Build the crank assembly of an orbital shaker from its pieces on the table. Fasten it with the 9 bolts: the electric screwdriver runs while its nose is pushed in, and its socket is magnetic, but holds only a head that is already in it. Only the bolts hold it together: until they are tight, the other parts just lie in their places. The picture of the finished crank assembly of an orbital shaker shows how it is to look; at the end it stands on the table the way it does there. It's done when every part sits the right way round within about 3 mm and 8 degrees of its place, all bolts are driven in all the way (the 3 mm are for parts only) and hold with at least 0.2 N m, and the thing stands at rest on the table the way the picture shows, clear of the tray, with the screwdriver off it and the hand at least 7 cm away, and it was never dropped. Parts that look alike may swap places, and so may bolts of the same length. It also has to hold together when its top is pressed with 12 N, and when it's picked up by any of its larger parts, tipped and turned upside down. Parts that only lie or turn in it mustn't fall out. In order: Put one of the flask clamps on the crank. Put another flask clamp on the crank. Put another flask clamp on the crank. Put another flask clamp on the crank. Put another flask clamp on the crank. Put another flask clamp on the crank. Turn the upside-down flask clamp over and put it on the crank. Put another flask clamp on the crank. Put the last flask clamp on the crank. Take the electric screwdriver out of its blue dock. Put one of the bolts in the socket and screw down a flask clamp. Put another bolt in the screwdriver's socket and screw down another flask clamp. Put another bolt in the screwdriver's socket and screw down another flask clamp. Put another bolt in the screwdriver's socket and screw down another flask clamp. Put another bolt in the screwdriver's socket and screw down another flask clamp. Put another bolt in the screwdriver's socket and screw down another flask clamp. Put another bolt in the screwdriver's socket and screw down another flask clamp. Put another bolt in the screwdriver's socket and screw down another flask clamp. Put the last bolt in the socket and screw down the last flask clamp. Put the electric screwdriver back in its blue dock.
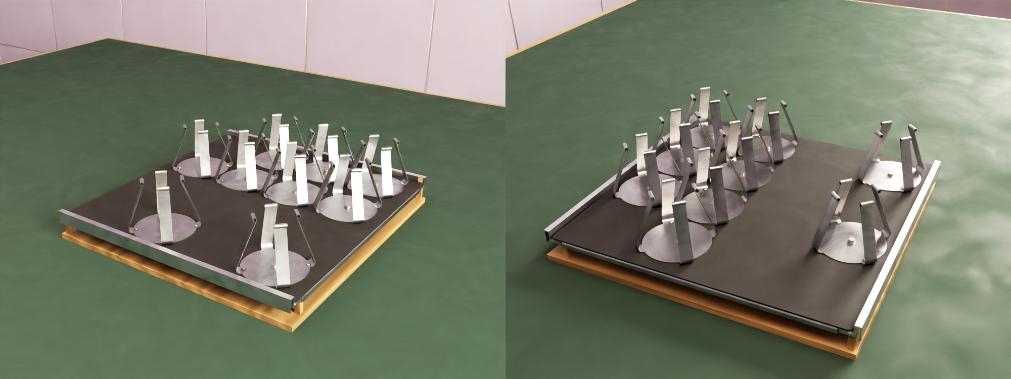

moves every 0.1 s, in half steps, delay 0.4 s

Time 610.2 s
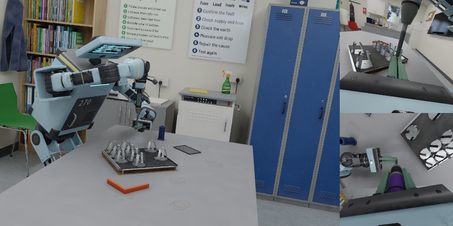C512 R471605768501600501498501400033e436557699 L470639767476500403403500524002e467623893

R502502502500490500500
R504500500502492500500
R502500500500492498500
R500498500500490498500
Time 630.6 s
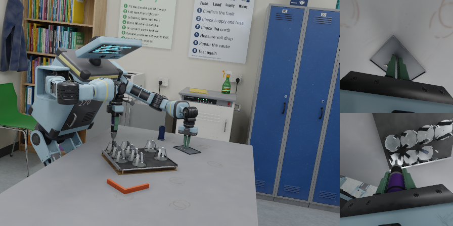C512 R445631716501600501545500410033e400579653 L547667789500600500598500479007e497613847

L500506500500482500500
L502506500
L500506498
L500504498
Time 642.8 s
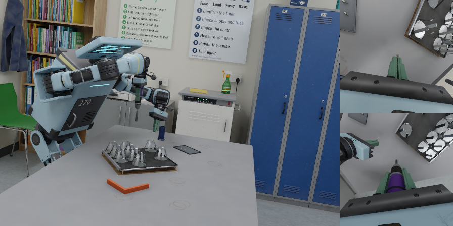C512 R470599768501600500477500403033e435552699 L496646781490588454423464447002e488609879

L465490488450524482500
L465490492450522482500
L463490492450518480500
L467490492452514478500
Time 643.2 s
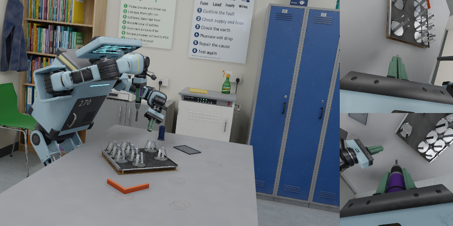C512 R470599768501600500477500403033e435552699 L489645779484571432413457476002e480608891

L467490492452512476500
L467490490450510476500
L467492486452508476500
L470494480458506479500
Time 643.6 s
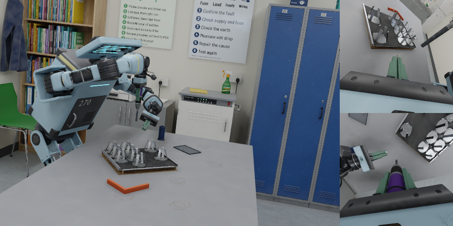C512 R470599768501600500477500403033e435552699 L481642776478541411406468508002e473609898

L475494475468504482500
L481496470481502490500
L487498470491500495500
L493500477
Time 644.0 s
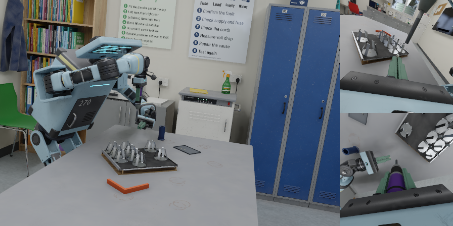C512 R470599768501600500477500403033e435552699 L474640774476512404403490523002e461622899

L495500487
hold
hold
hold
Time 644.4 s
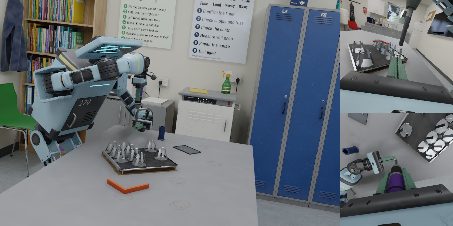C512 R470599768501600500477500403033e435552700 L470639768476500403403500524002e455635893

hold
hold
L500500500500500500509
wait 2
L498500500500500500509
hold
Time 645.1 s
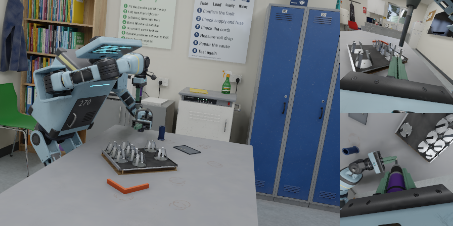C512 R470599768501600500477500403033e435552700 L470639767476500403403500524002e456635892

L500500500
hold
hold
hold
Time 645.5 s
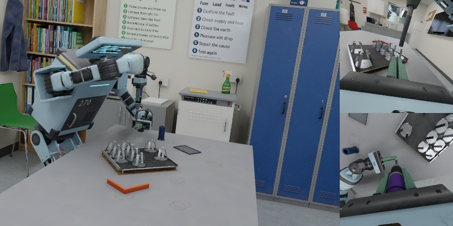C512 R470599768501600500477500403033e435552700 L470639767476500403403500524002e456635892

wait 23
R500502500
R498506502
R498512504
R498518504
R500518504
R500516502
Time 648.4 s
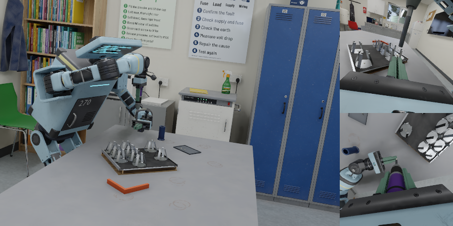C512 R470599768501600500477500403033e435552699 L470639767476500403403500524002e456635892

R500512500
R500508500
R500504500 L500498500498500500509
R500506498
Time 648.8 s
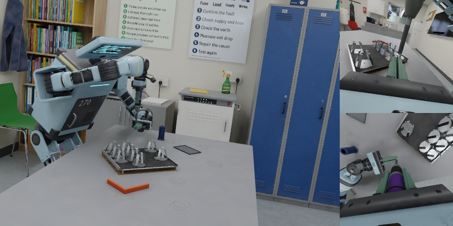C512 R470603768501600500477500403033e435554699 L470639767476500403403500524002e456635892

R500506498
R500504500 L500500500
hold
R500502502 L498498500
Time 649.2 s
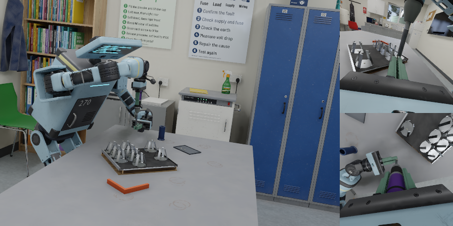C512 R470605768501600500477500403033e436555699 L470639767476500403403500524003e455636892

hold
hold
R500502500502500498500
hold
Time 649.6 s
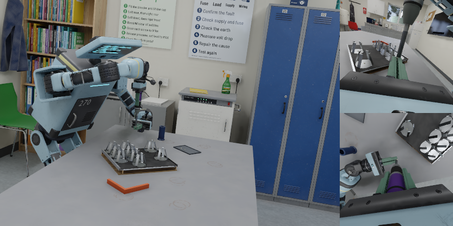C512 R470606768501600500477500403033e436556699 L470640767476500403403500524003e455636892

hold
hold
L500498500500500500490
hold
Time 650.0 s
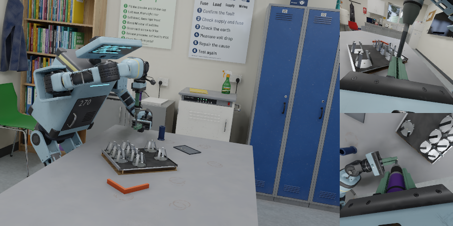C512 R470606768501600500477500403033e436556699 L470640767476500403403500524003e455636892

R502500500
R504498498
R504496496500496500500
R503498494500494500500
R501498494500492500500
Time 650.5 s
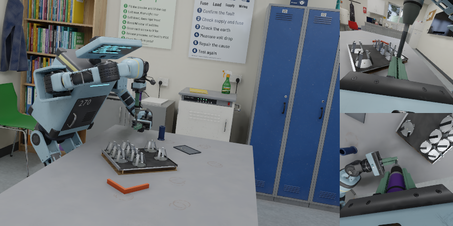C512 R470606768501600500477501403033e436556699 L470640767476501403403500524002e455635892

R498498496500492500500 L500500500
R496498498500490500500
R496500502500490500500
R498500504500492500500
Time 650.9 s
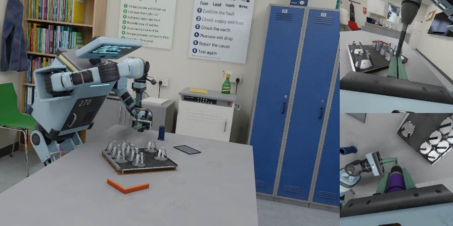C512 R471605768501600501479501402033e436556699 L470639767476500403403500524002e455636892

R500500504500492500500
R502500504502490500500
R504500502502490500500
R504498500502492500500 L500498498
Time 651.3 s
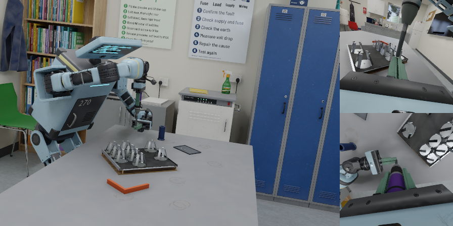C512 R470605767501600501486501401033e435556698 L470639767476500403403500524002e455636892

R502498498502492500500
R500498498502490498500
R498500498500490498500
R498500500500492498500
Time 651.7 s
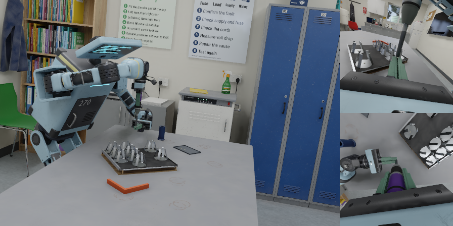C512 R470606768501600500493500400033e436557699 L470639767476500403403500524002e455636892

R498500502500492500500
R500498504500490500500
R502498504502490500500
R504498504502492500500
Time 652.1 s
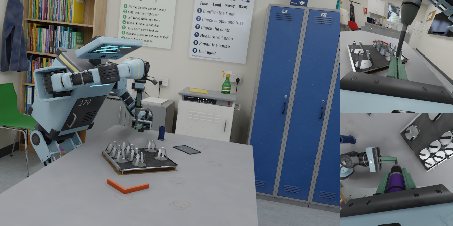C512 R470605767501600500500500400033e436557698 L470639767476500403403500524002e455636892

R502498502502492500500
R502498500502490498500
R500500500502490498500
R500500500502488498500
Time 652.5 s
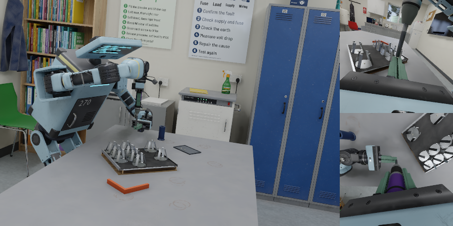C512 R470605767500600500507500400033e436558699 L470639767476500403403500524002e455636892

R500500502500472498500
R500500502500454498500
R500502502502440500500
R500502502502432500500
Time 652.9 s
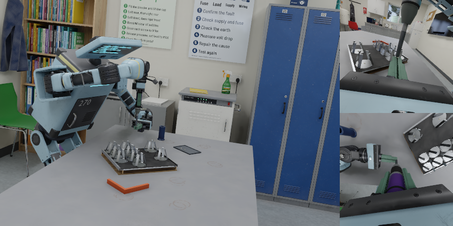C512 R471605767500600500513500401033e436558699 L470639767476500403403500524002e455636892

R500502502502430498500
R498502504502430498500
R498502502502430498500
R500502502502430500500
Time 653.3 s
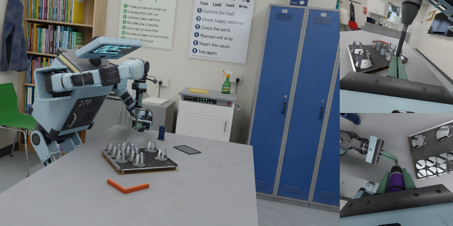C512 R470605768500600500538500407033e437560699 L470639767476500403403500524002e455635892

R500502502502438500500
R500500502502452500500
R500500502502472498500
R500500502
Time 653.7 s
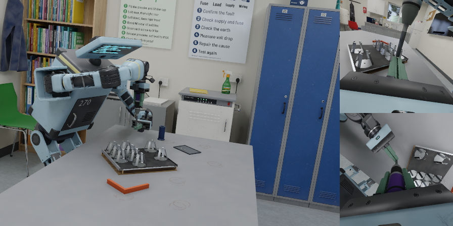C512 R470606768501600500583499444033e438563699 L470640767476500403403500524002e455635892

hold
hold
hold
hold
